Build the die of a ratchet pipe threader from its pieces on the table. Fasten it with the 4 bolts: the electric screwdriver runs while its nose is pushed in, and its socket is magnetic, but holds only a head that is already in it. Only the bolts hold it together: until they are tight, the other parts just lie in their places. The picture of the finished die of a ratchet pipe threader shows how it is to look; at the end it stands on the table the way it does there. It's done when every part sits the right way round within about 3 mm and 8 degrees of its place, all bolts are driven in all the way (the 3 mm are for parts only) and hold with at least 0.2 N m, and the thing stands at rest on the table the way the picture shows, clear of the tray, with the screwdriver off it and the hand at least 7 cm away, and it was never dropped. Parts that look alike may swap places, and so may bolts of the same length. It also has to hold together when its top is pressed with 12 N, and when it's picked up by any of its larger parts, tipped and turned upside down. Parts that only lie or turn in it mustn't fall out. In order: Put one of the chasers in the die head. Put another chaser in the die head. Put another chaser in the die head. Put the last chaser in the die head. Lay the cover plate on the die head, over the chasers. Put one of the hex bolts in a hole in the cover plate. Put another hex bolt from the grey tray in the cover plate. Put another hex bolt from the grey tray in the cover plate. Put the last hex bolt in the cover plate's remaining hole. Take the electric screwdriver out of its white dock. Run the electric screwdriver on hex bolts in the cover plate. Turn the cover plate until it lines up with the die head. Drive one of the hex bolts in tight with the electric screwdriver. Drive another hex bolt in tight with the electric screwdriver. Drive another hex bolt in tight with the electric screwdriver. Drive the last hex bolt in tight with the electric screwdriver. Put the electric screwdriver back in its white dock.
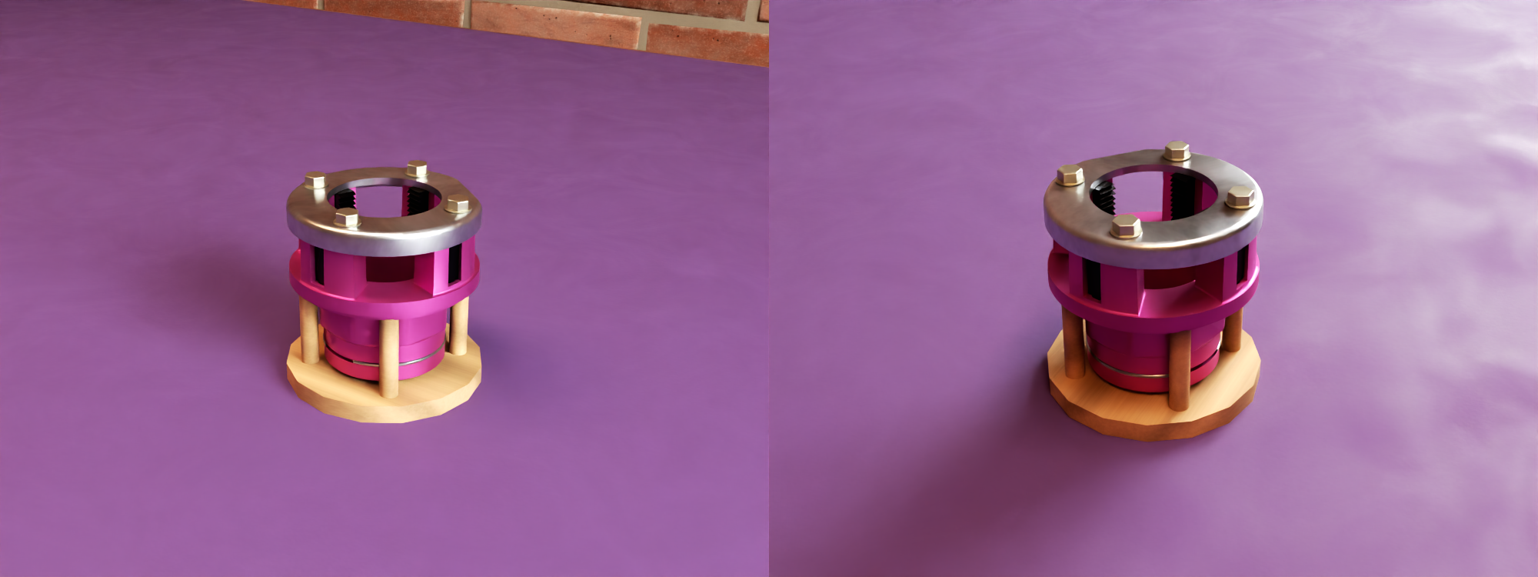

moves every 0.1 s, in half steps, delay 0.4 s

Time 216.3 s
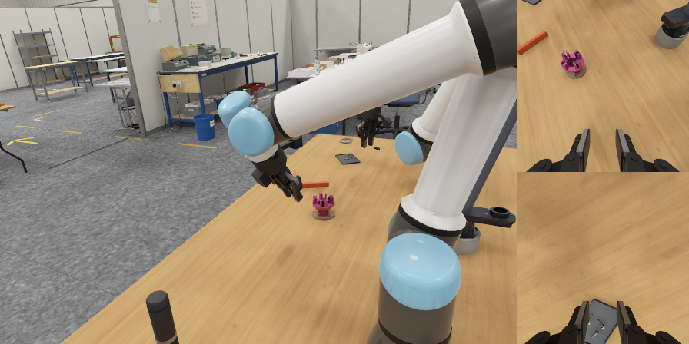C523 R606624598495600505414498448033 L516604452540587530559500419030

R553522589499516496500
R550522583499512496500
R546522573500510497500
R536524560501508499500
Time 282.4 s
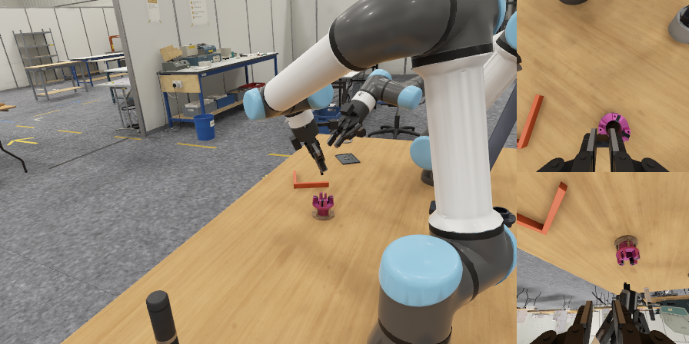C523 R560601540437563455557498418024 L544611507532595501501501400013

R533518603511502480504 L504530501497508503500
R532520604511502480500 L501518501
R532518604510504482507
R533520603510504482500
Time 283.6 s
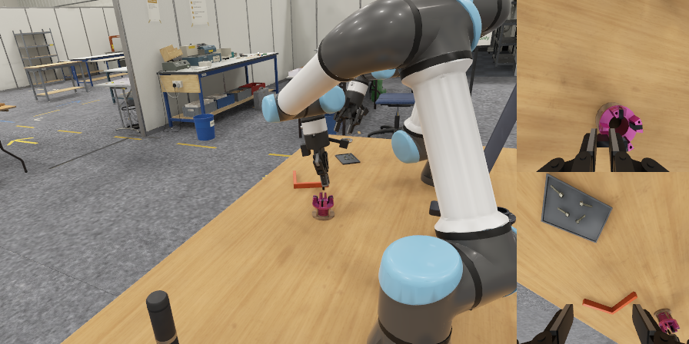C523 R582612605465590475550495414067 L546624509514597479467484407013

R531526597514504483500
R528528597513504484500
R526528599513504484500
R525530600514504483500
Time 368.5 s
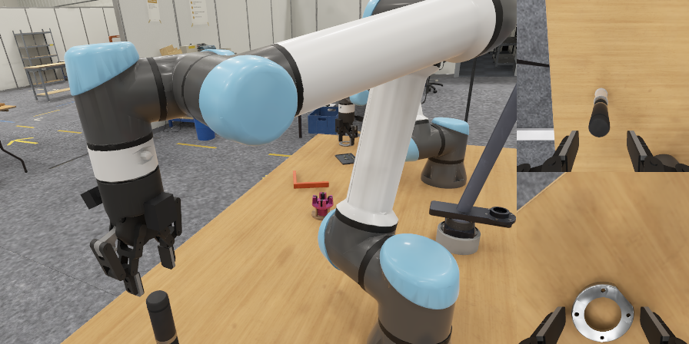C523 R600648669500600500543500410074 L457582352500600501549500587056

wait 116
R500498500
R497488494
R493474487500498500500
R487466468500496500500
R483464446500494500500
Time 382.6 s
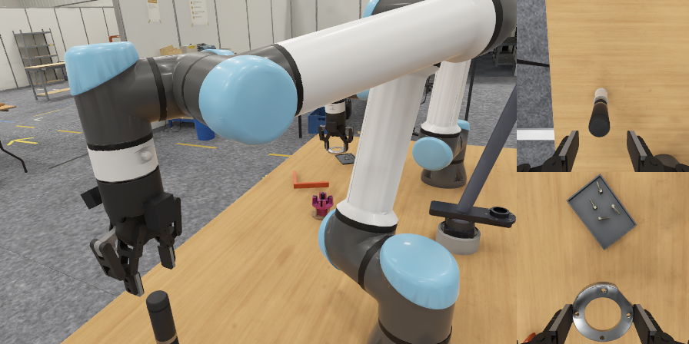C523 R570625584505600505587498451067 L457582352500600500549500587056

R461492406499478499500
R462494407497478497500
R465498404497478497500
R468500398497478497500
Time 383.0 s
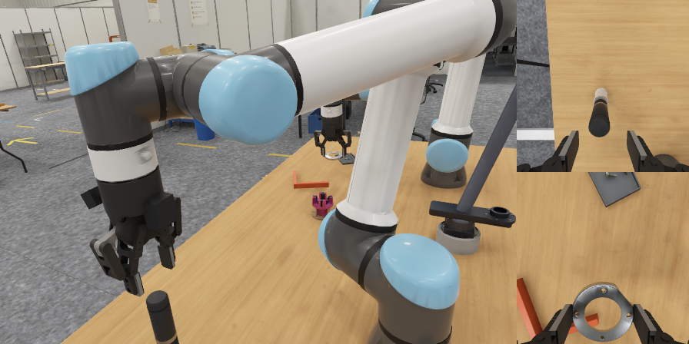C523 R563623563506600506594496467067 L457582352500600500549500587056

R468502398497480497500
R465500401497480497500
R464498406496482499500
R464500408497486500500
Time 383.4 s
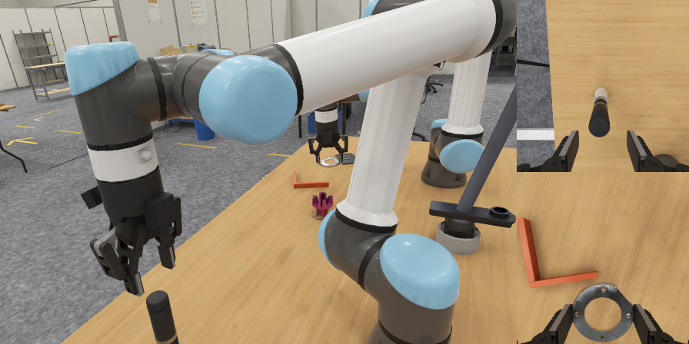C523 R555622541508599507598493483067 L457582352500600500549500587056

R470504417497490500500
R474506427499492499500
R478510439497494500500
R483516452497496500500
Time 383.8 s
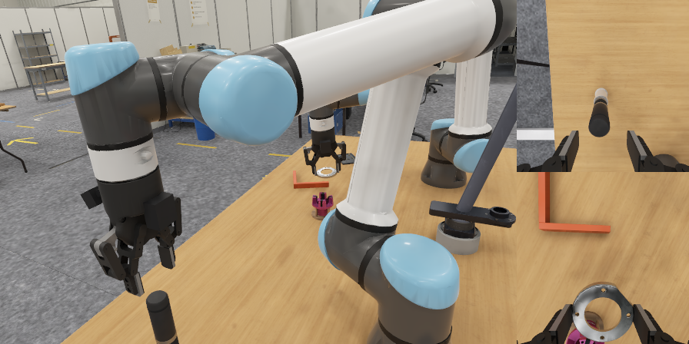C523 R548622520509599507600491498067 L457582352500600500549500587056

R487520468
R490518482
R497512492
hold
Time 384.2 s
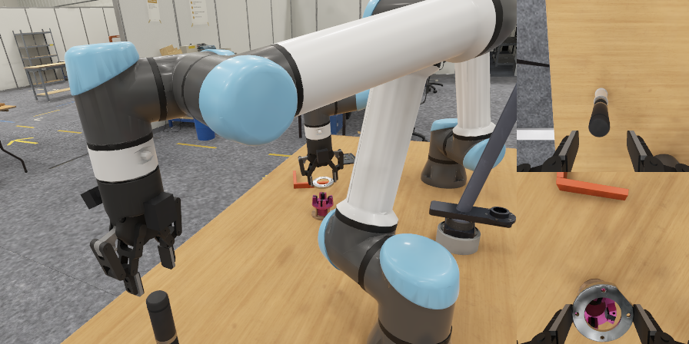C523 R543624505509599507599491504067 L457582352500600500549500587056

hold
R499498501
hold
hold
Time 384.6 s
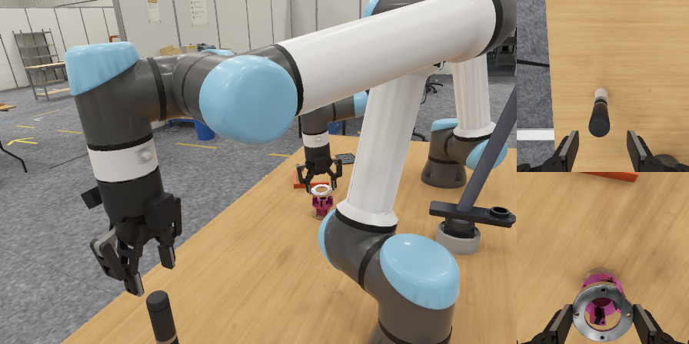C523 R542627501509599507599490504067 L457582352500600500549500587056

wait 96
R499502499
R500504497
R501506499499498499500
R500508500
R499510501500500500500
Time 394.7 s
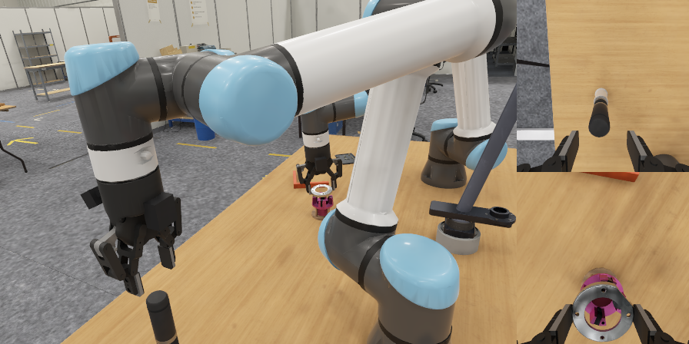C523 R542627501509599507599491504067 L457582352500600501549500587056

R500510500
R501510499
R501510499
hold
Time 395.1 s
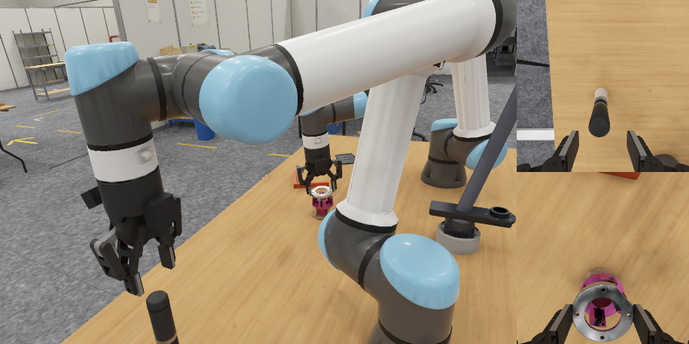C523 R542628501510599506599490505067 L457582352500600501549500587056

R503502503
R506502503
R506502503
R506502503499500501500
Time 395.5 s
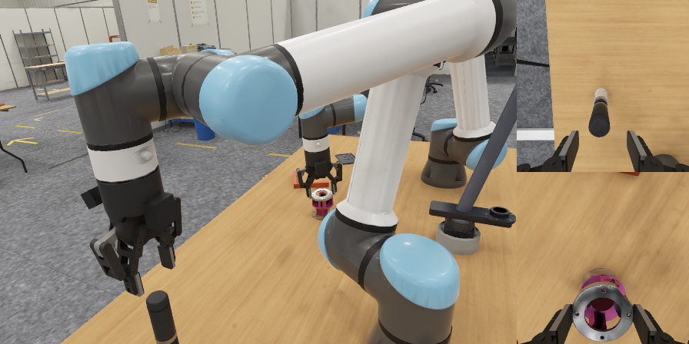C523 R542631501510599507599490505067 L457582352500600501549500587056

R503502503497500506500
R503504503494500509500
R501504501493500510500
R501504501494500509500
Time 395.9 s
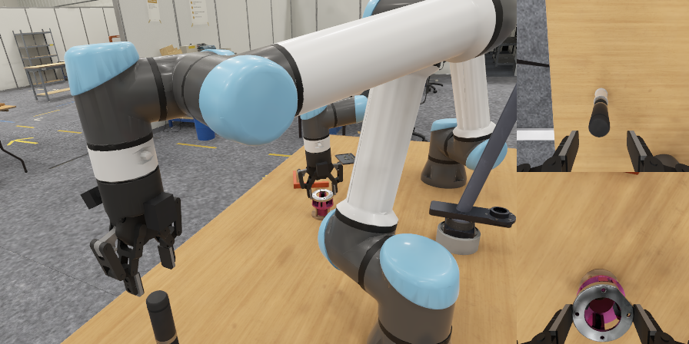C523 R542631501509599506599491505068 L457582352500600501549500587056

R500506500496500507500
hold
hold
R501502501500500500500
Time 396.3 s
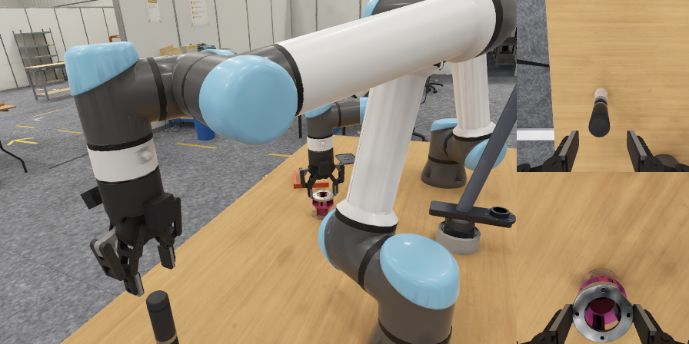C523 R543631501502600502600498505068 L457582352500600501549500587056

hold
hold
hold
hold
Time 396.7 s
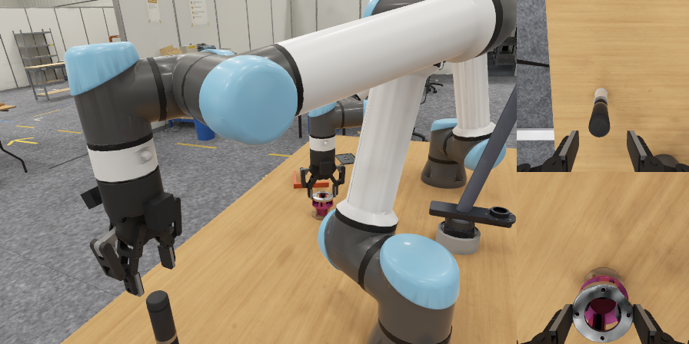C523 R542632501499600500600501505067 L457582352500600501549500587056

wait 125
R501500501500500500514
hold
hold
hold
hold
hold
hold
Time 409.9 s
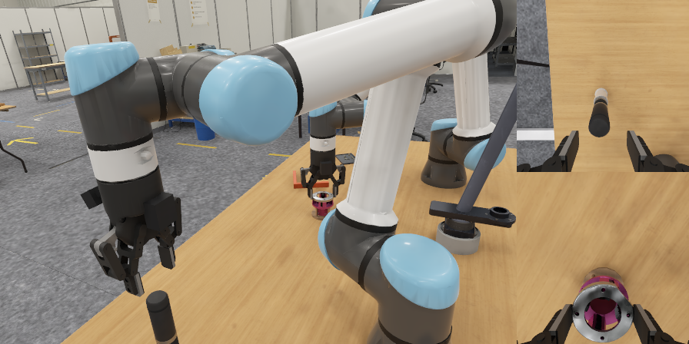C523 R543632501499600500600501505067 L457582352500600501549500587056

R497488500
R500476503
R507466518500504500500
R516462538500512500500
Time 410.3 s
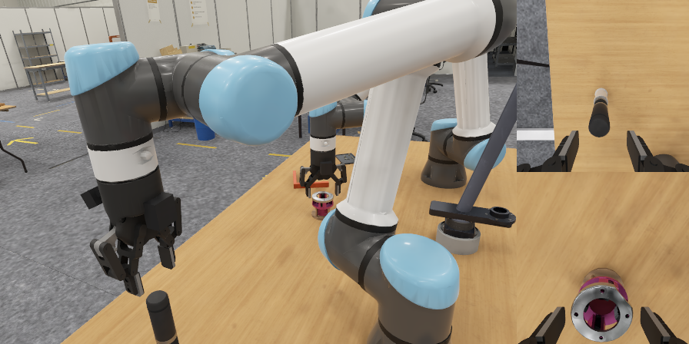C523 R543632501499600500600501505082 L457582352500600501549500587056

R523468562499526499500
R528476580501540499500
R532486585501554499500
R530490580501564499500
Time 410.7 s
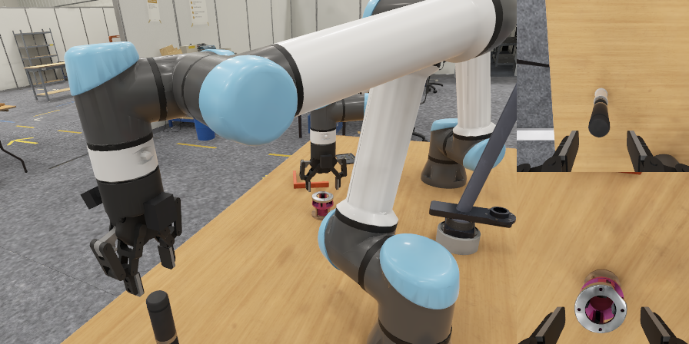C523 R544625505499600500600501501082 L457582352500600501549500587056

R529494579501566499500
R528496578501566499494
R528498575501568499500
R528500575501568499485
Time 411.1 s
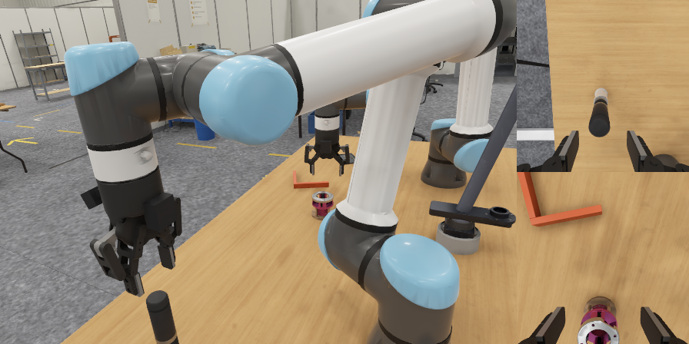C523 R551621523499600500593501463082 L457582351500600501549500587056

R530502578501566499500
R533502577501566499495
R532504579501568499500
R529506579501568499487
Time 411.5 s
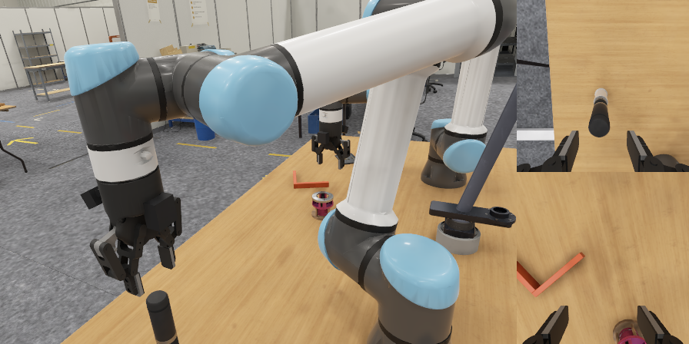C523 R557621540499600500563500422061 L457582352500600501549500587056

R528504575501566499500
R529502573501566499495
R528504572501566499500
R528506572501566499493
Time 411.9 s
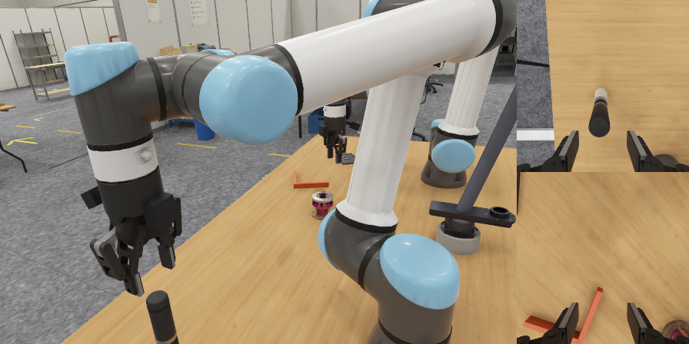C523 R564622557499600500516500401042 L457582352500600501549500587056

R528506575501566499500
R526506576501566499487
R528508575501566499500
R528510575503568500500
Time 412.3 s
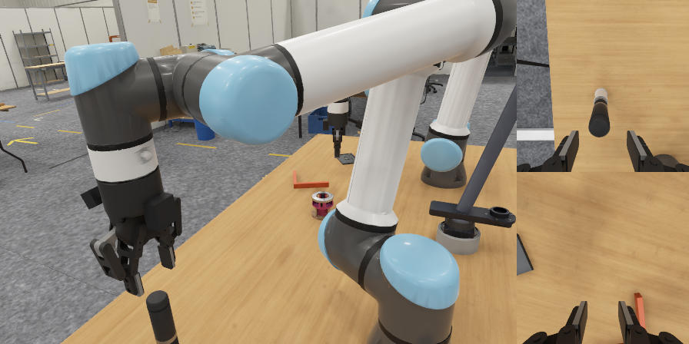C523 R570623573500600500466499406030 L457582352499600501549500587056

R529512573503568500500
R528514575501566499500
R528514578501564499500
R529516582501564499500
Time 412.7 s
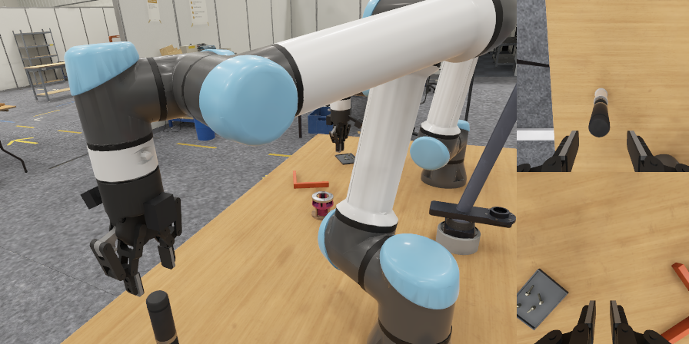C523 R576624590499600500424499435017 L457582352499600501549500587056

R530522578501552499500
R529530570501540499500
R522532558503528500500
R515528542503518500500
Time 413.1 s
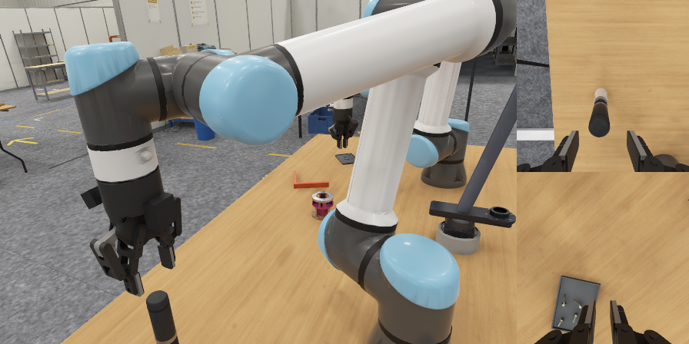C523 R582627607500600500402500480017 L457582352499600501549500587056

R510526527
R504524513500502500500
R501516504
hold
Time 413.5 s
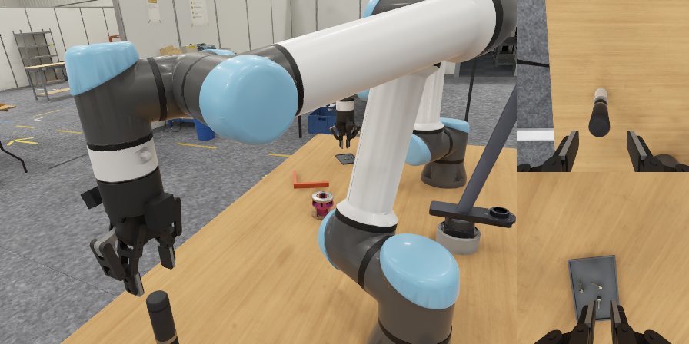C523 R587634620500600500400500503017 L457582352499600501549500587056

hold
hold
hold
hold
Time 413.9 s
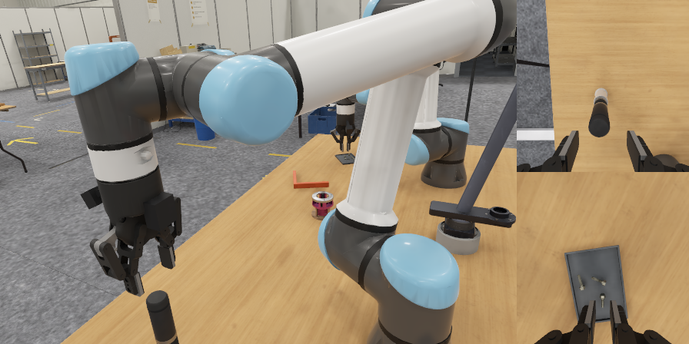C523 R588637622500600500400500504017 L457582352500600501549500587056

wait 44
R500500500500500500496
hold
R500506500
R500516500
R500524500500502500500
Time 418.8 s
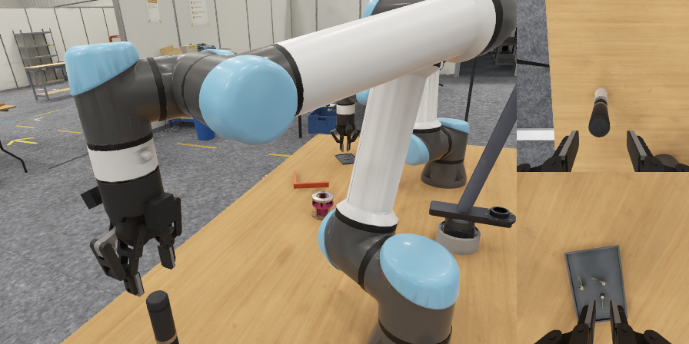C523 R588637622500600500400500504012 L457582352500600501549500587056

R499528499
R499526499
R500522500
R500514500
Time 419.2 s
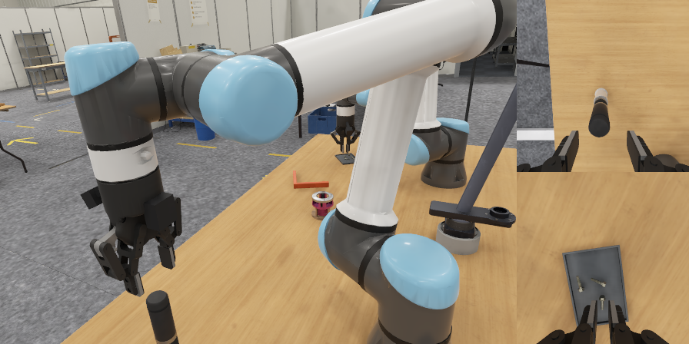C523 R588640622500600500400500505013 L457582352500600501549500587056

R500506500
hold
hold
R500500500500500500494
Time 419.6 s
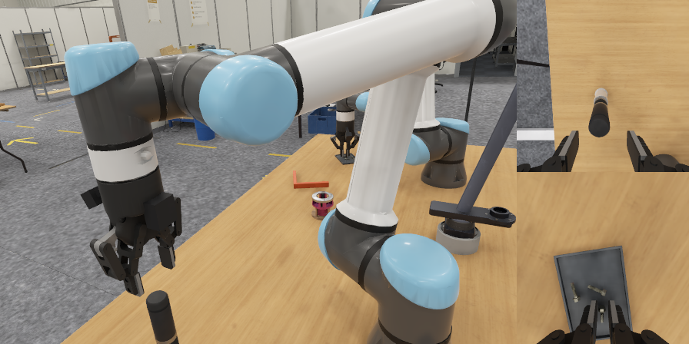C523 R588645622500600500400500505013 L457582352500600501549500587056

hold
hold
R500500500500500500497
hold
R500500500500500500497
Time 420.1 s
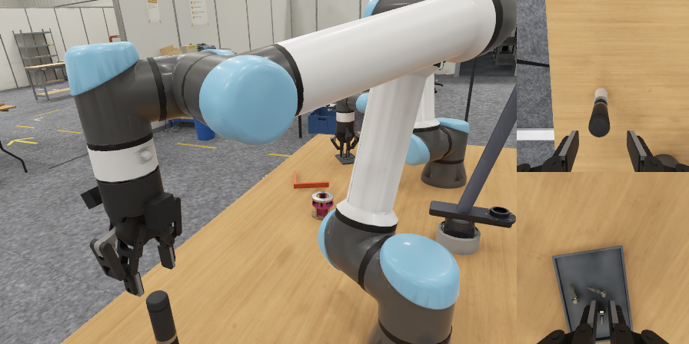C523 R588645622500600500400500505008 L457582352500600501549500587056

R500500500500500500497
R500500500500500500497
R500500500500500500497
R500500500500500500497
R500500500500500500497
R500500500500500500497
R500500500500500500497
R500500500500500500497
R500500500500500500497
R500500500500500500497
R500500500500500500497
R500500500500500500497
R500500500500500500497
R500500500500500500497
R500500500500500500497
R500500500500500500497
R500500500500500500497
R500500500500500500497
R500500500500500500497
R500500500500500500497
R500500500500500500497
R500500500500500500497
R500500500500500500497
hold
R500500500500500500497
hold
R500500500500500500497
hold
hold
hold
hold
hold
R500500500500500500497
hold
R500500500500500500497
hold
R500500500500500500497
hold
R500500500500500500497
hold
hold
hold
hold
hold
hold
hold
R500500500500500500497
hold
hold
hold
hold
hold
hold
hold
hold
hold
hold
hold
hold
hold
R500500500500500500497
hold
hold
hold
hold
hold
hold
hold
R500500500500500500497
hold
hold
hold
R500500500500500500497
hold
hold
R500500500500500500497
hold
R500500500500500500497
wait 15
R500494497
R497480494
R491466483499500499497
R484458468494500497497
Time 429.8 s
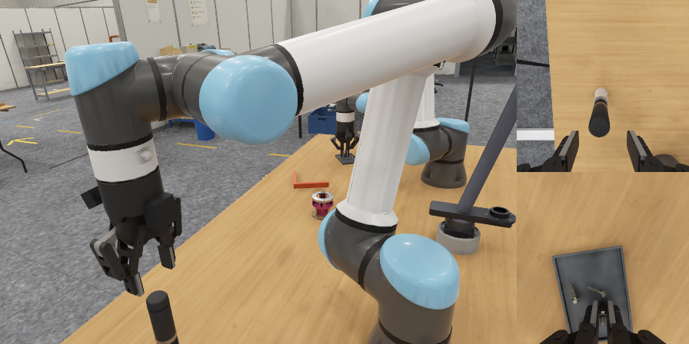C523 R588645622500600500400500505008 L457582352500600501549500587056

R477456449489496497497
R474458432482494496500
R470462417474494495500
R467464408470492493500
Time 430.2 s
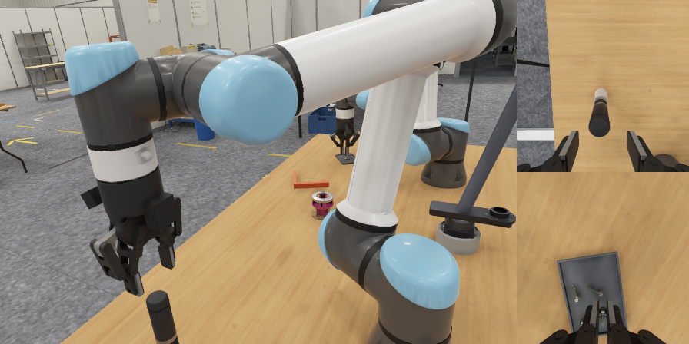C523 R586639617501600499400501505008 L457582352500600500549500587056

R464468406467492493500
R462472407465492493500
R462476410463492495500
R461478408463492495500
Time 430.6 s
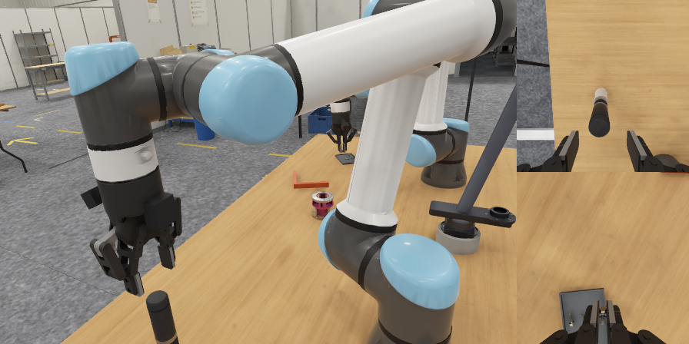C523 R579630600505598483400505499008 L457582352500600500549500587056

R461480408465492496500
R462480407463492498500
R461482406463492498500
R458484406463492498500
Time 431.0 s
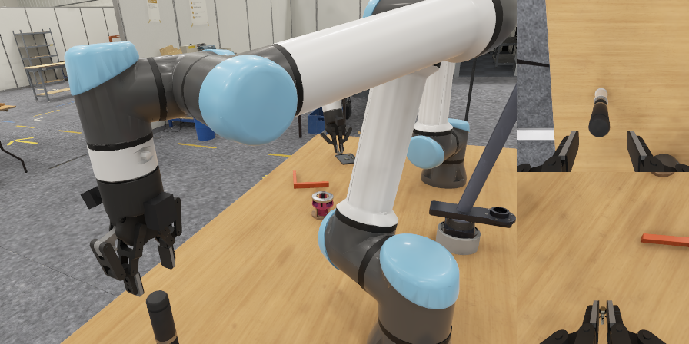C523 R571625580512591460401509491008 L457582352500600500549500587056

R455486403463494498500
R455490403463496498500
R455490403463496498500
R458490403465496499500
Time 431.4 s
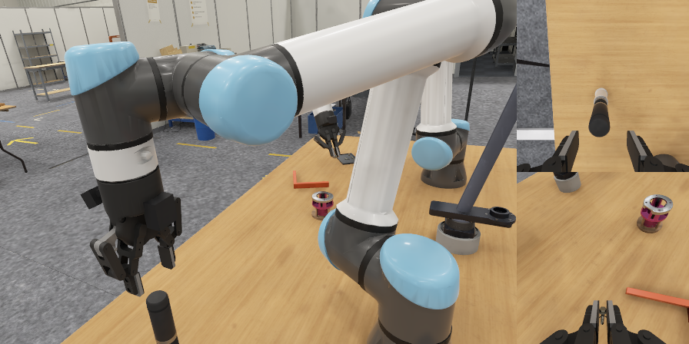C523 R563621559518578440402509482008 L457582352500600500549500587056

R458492406465496499500
R460496410466496500500
R462502415472498500500
R465508424477500500500
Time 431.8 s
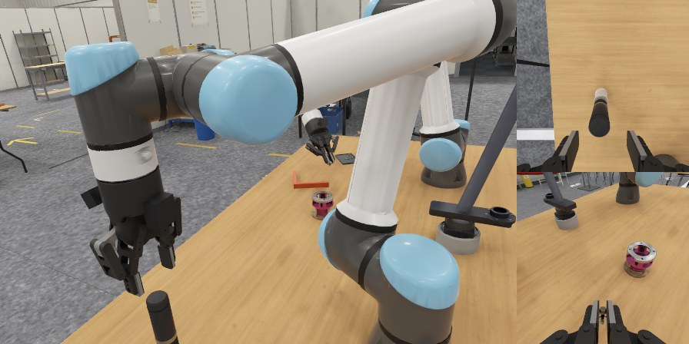C523 R554618537522560423403505476008 L457582352500600500549500587056

R471514432483500500500
R478518445489502500500
R485522461494502500500
R490524476
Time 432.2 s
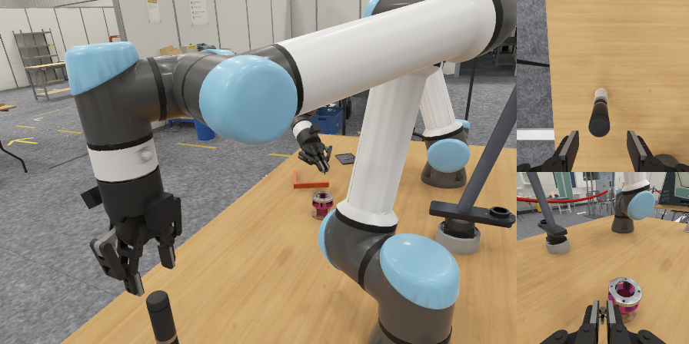C523 R546618519525543414404501472008 L457582352500600500549500587056

R494520489
R499510496
hold
hold
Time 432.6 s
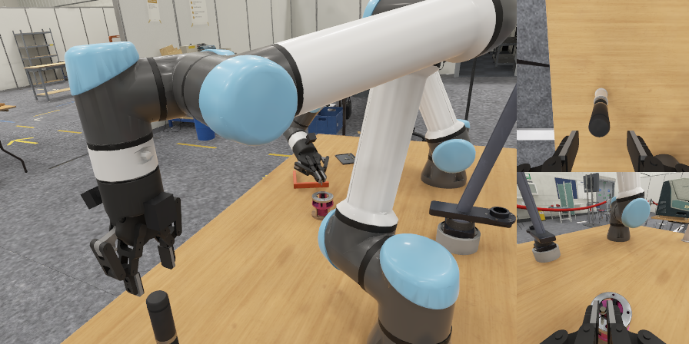C523 R542622510525539411404500472008 L457582352500600500549500587056

hold
hold
hold
hold
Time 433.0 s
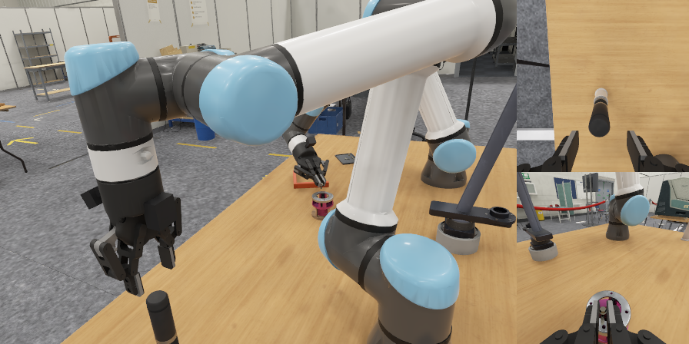C523 R542624509525539411404500473008 L457582352500600501549500587056

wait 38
R499502501499500501500
R497506503497498506500
R497508503497496506500
R497508500
R500508497
R503506497
R503504497
R500504497
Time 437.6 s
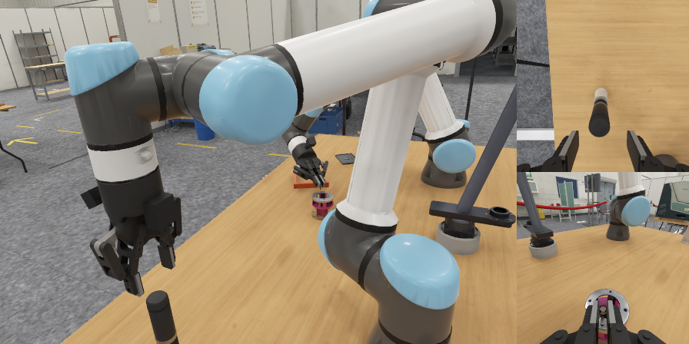C523 R542625510525538411404496471008 L457582352500600501549500587056

hold
R500502497
hold
R501502499497502500500
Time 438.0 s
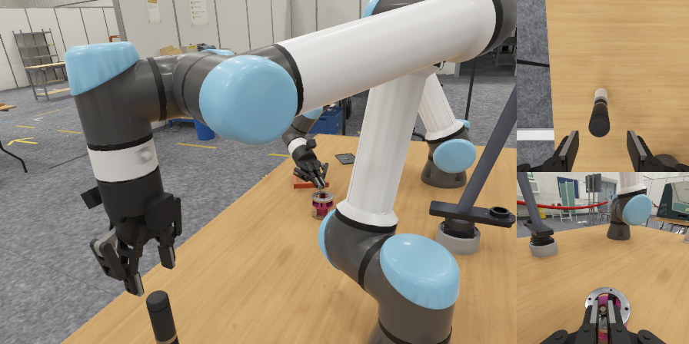C523 R542626509525538411404496471008 L457582352500600501549500587056

R500502500493502499500
R500502500489500497500
R500502500487500496500
R499504501486500497500
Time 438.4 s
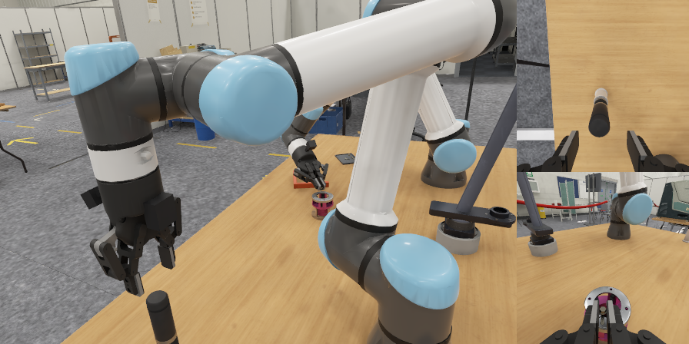C523 R542627509525538411404496471008 L457582352500600501549500587056

R500504500489500497500
hold
R500500500497500500500
hold
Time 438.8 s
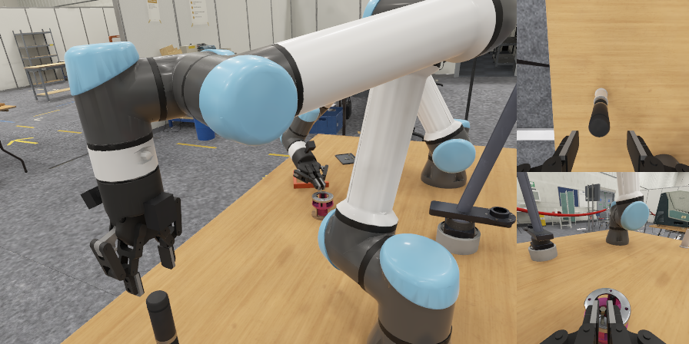C523 R542627509526530408404496472008 L457582352500600501549500587056

R500500497499500499500
hold
hold
hold
